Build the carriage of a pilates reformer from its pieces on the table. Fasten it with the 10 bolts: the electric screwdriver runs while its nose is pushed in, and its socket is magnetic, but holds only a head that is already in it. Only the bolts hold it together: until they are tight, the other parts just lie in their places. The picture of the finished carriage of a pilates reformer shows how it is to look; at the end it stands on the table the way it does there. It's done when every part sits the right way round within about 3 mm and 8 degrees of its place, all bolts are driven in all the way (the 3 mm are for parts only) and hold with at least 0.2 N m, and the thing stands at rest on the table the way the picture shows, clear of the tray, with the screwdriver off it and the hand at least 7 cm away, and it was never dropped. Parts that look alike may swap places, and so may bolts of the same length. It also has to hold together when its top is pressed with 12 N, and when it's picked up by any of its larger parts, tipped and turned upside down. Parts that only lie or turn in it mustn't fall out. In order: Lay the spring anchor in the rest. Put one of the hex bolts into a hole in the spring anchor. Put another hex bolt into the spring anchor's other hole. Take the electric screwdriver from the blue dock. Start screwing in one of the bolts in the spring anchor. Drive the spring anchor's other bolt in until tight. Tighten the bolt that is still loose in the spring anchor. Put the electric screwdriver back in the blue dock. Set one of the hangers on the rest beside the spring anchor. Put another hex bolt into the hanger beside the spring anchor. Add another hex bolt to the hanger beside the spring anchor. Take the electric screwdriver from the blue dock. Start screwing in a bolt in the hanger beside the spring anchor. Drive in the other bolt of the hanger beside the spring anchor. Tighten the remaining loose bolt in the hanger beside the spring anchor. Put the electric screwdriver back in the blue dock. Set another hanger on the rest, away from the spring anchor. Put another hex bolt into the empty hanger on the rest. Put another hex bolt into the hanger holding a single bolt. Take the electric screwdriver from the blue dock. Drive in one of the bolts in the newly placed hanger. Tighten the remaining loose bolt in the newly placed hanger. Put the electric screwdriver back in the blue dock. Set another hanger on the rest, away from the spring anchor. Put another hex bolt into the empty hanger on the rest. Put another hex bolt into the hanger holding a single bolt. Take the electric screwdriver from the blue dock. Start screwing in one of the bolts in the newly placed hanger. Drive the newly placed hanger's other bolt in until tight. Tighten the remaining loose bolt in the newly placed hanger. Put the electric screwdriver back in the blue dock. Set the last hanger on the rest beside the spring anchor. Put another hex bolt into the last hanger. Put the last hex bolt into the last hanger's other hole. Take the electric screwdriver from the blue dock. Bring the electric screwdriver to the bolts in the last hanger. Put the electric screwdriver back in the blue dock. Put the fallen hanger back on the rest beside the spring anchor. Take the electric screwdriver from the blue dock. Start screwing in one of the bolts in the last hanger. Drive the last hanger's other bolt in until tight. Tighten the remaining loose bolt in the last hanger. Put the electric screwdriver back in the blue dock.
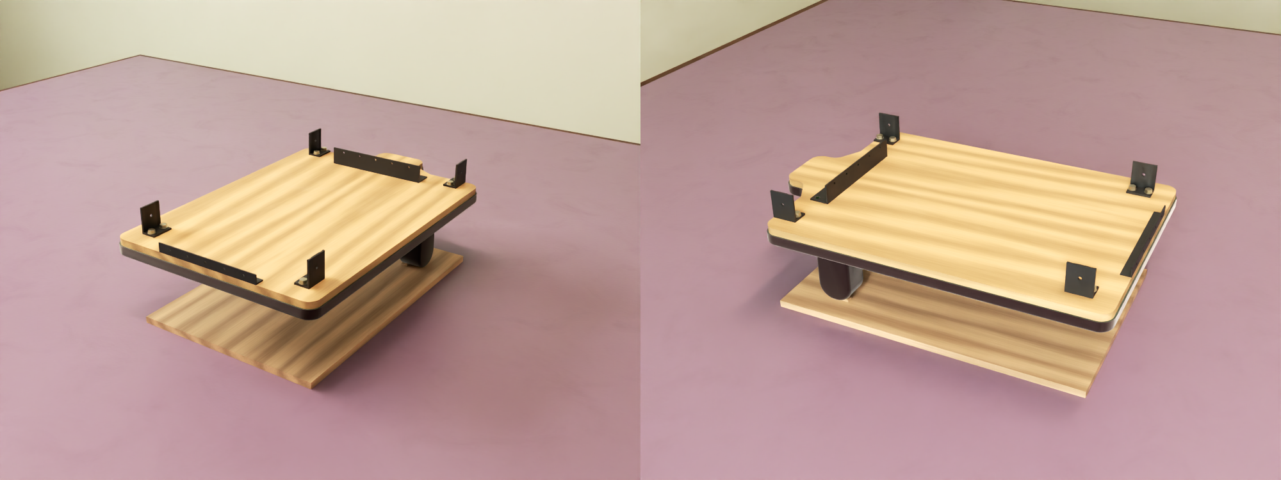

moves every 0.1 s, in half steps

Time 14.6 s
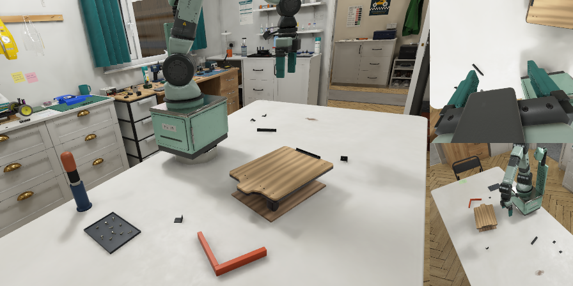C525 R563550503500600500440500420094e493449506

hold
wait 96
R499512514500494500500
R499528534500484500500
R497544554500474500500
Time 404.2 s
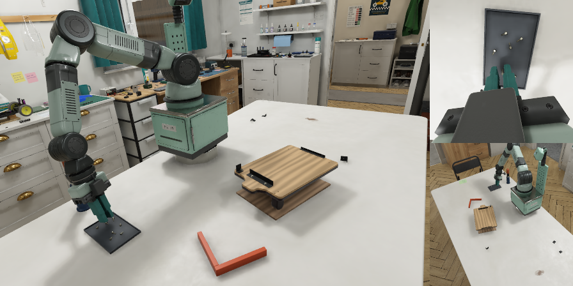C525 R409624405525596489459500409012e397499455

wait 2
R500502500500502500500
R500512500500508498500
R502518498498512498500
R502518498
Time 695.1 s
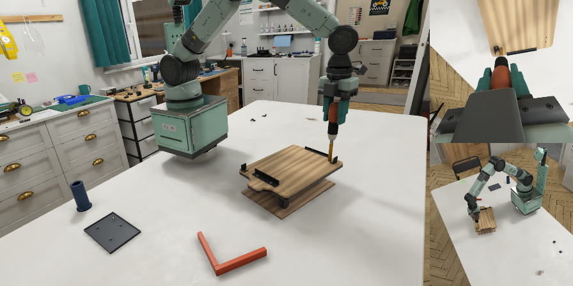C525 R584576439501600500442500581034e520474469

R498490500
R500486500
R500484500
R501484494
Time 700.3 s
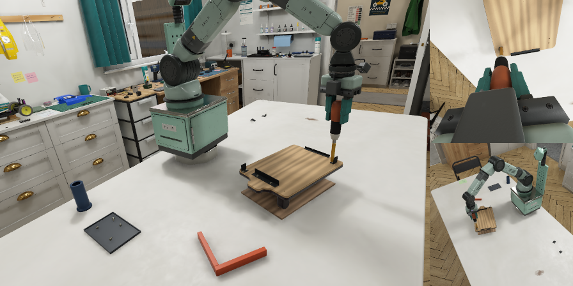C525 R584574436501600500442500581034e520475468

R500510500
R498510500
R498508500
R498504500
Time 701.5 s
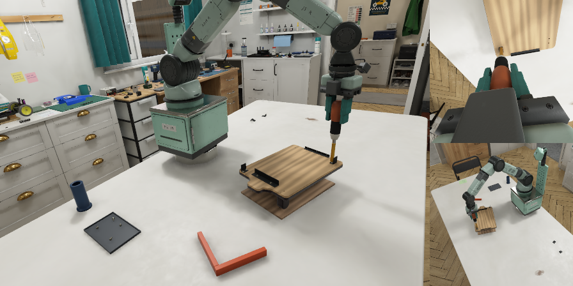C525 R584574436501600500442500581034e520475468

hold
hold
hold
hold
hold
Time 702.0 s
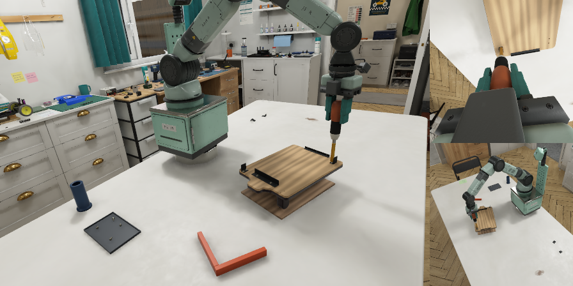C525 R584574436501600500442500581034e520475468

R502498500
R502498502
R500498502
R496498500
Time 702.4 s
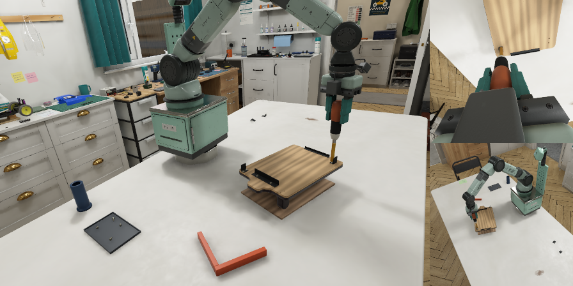C525 R584574436501600500442500581034e520475468

hold
R498498498
R502498498
hold
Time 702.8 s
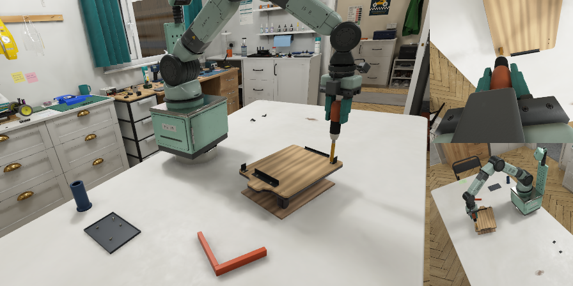C525 R583573435501600500442500581034e520475468

R502500502
R500500502
hold
hold
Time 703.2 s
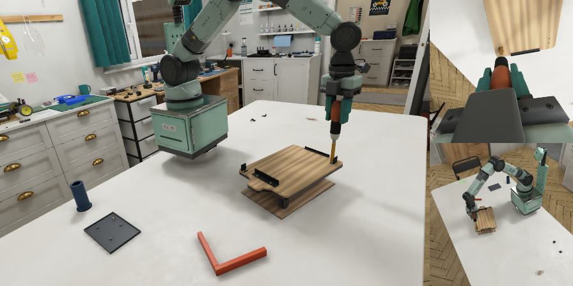C525 R584574436501600500442500581034e520475468

hold
hold
hold
hold
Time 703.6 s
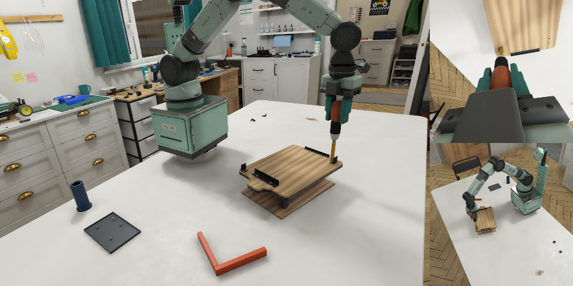C525 R584574436501600500442500581034e520475468

R500502500
R500504500
R498506500
R498510500
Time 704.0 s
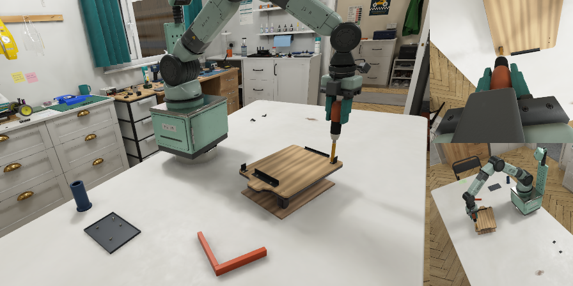C525 R584574436501600501442500581034e520475468

hold
hold
R498502500
R498496500
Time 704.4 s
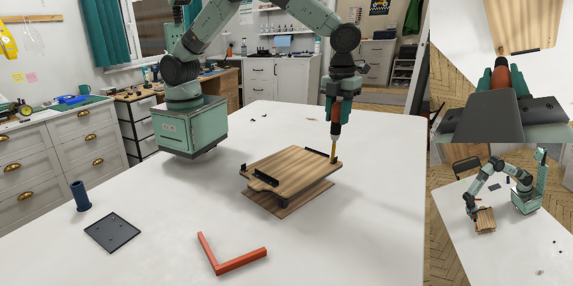C525 R584574436501600501442500581034e520475468

R498496500
hold
R500498500
hold
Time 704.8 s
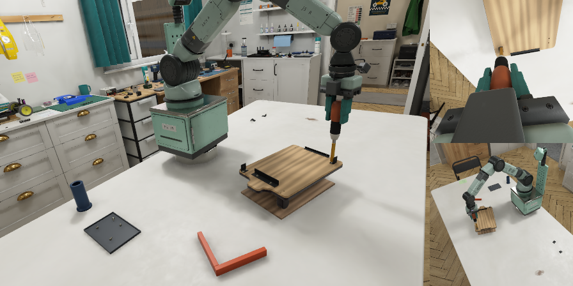C525 R584574436501600500442500581034e520475468

hold
hold
hold
hold
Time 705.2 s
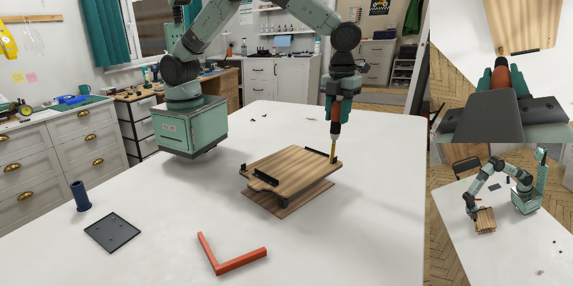C525 R584574436501600500442500581034e520475468

Re517500530
hold
hold
R500498496
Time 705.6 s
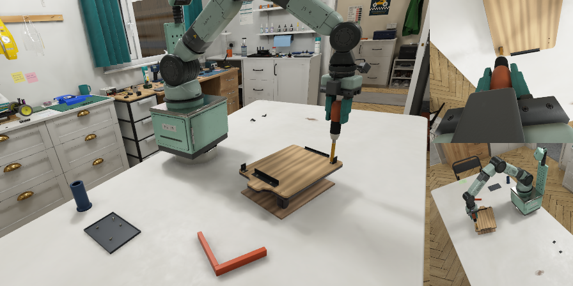C525 R584574436501600500442500581034e522475472

R502498498
R500498502
hold
R498498502
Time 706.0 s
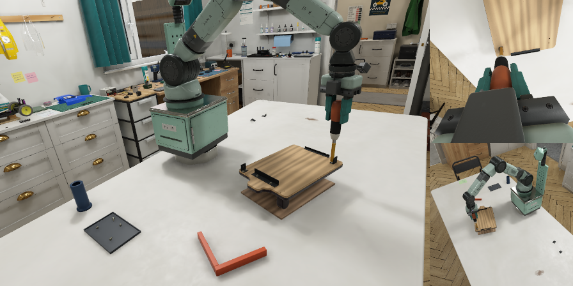C525 R584574436501600500442500581034e522474472

R498500498
hold
R500498498
hold
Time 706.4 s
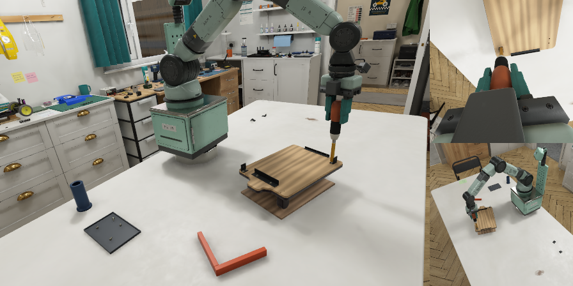C525 R583574436501600500442500581034e522475471

R502500500
hold
hold
hold
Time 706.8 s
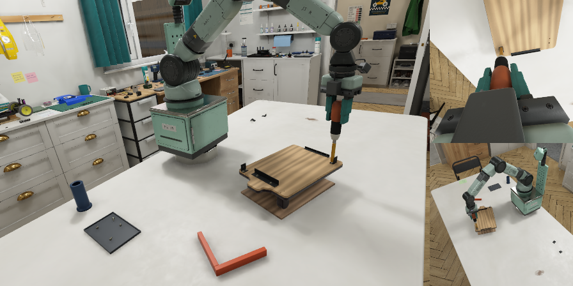C525 R584574436501600500442500581034e522475472

hold
hold
Re514500523
hold
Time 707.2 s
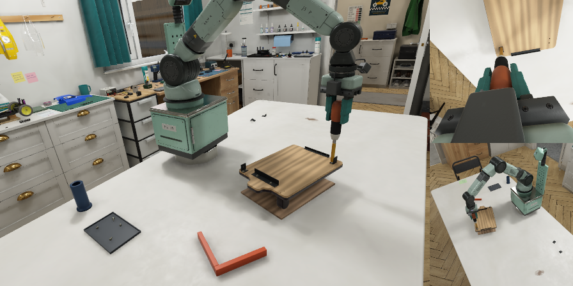C525 R584574435501600501442500582034e523475473

R500498502
R500496500
R500494500500498500500
R500494498500496500500
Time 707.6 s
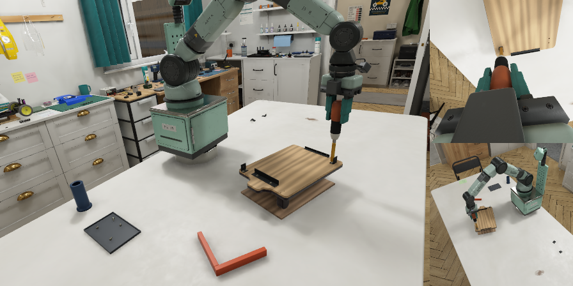C525 R584573436501600500442500581034e524475475

R500496498500496500500
hold
R500498500500502500500
R500496500500504500500
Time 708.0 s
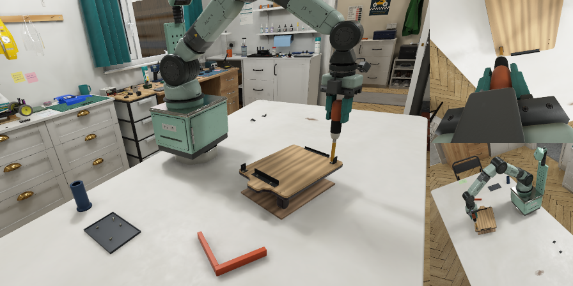C525 R584573435500600500441500580034e524475474

R500496502500504500500
hold
hold
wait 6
Re510502517
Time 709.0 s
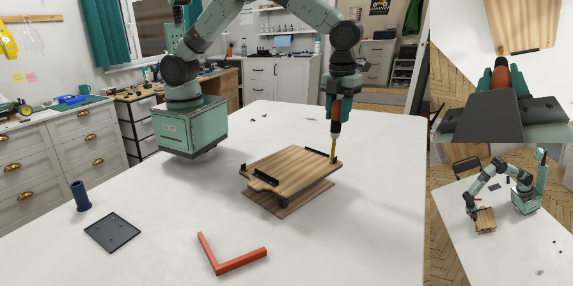C525 R584573436500600500442500581034e524474475

R500496500
R502490500
R498490498500490500500
R494494499500478500500
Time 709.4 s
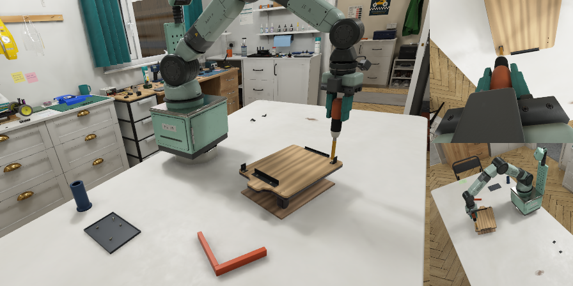C525 R584572436501600500440500580034e525474477

R490498501500472500500
R492498501500470500500
R494498501500468500500
R494498499500468502500
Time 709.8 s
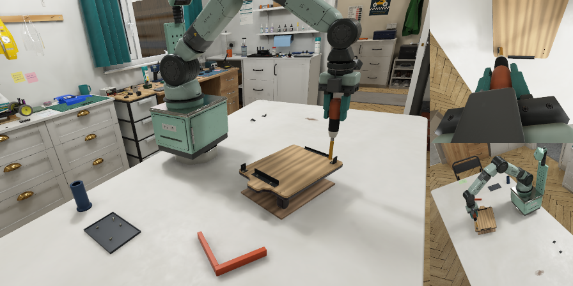C525 R582572436500600500424500565034e523473476

R496498500500478500500
R498498500500490500500
hold
hold
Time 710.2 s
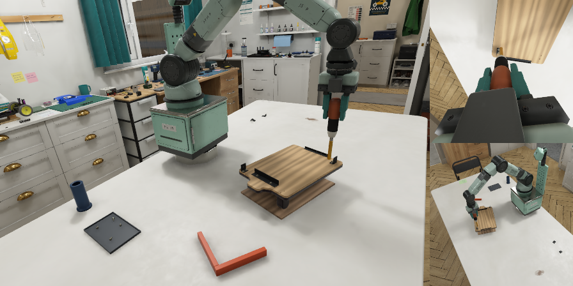C525 R581571436500600500418500557034e522473475

hold
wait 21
R502500500
R508502501
R512504499
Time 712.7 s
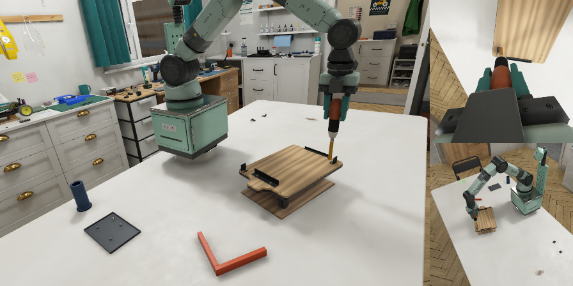C525 R582572436500600500418500557034e523473475

R512504499
R508504499
R504504500
hold
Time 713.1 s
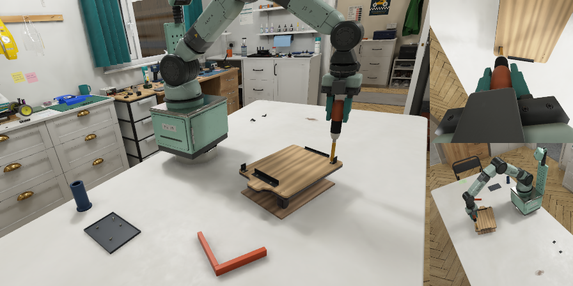C525 R584573436500600500418500557034e524475474

R500502500
hold
R500502500
hold
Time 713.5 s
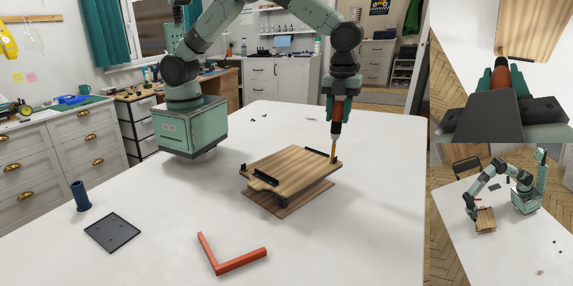C525 R584574436500600500418500557034e525475474

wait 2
R498500500
hold
R496498500
hold
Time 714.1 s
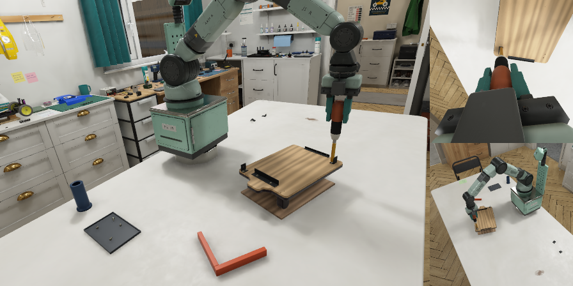C525 R584574436501600500418500557034e524475474

R496500500
hold
hold
hold
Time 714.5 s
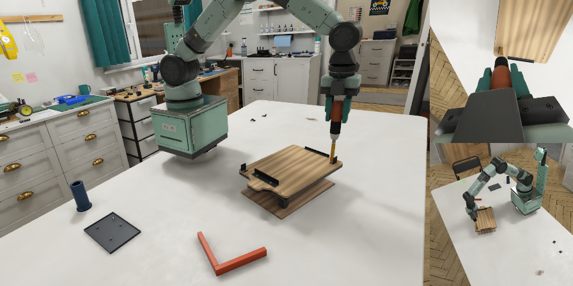C525 R583573436501600500418500557034e524475474

R500502502
hold
hold
hold
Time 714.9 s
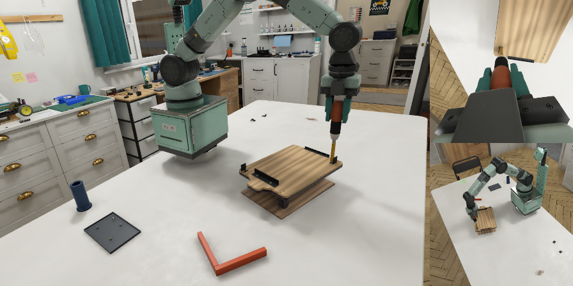C525 R584574436501600500418501557034e524474475

hold
hold
Re516506522
R500502500
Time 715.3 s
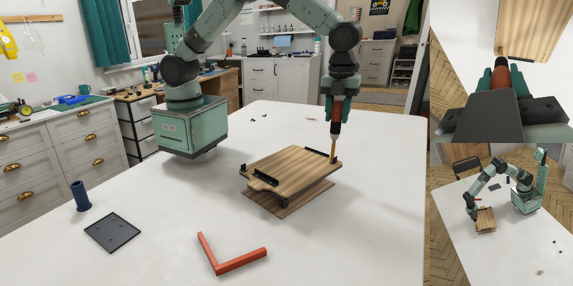C525 R584574436501600500418501557034e525475476

R500504500
R500506498
R498510500
R498510500
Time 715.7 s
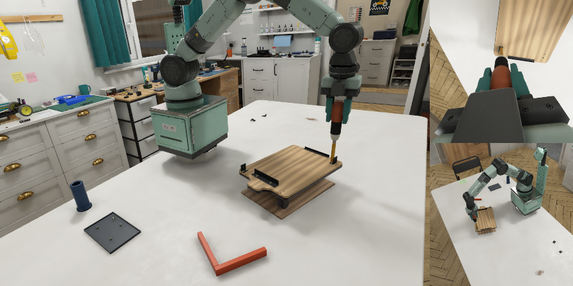C525 R584574436501600501418500557034e526475477

hold
R498504498
R498498498
R498494498
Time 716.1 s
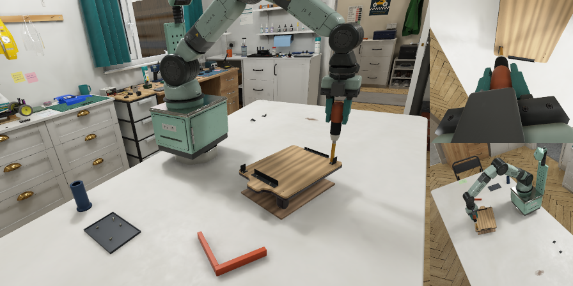C525 R584574436501600501418500557034e526475477

hold
R500498500
hold
hold
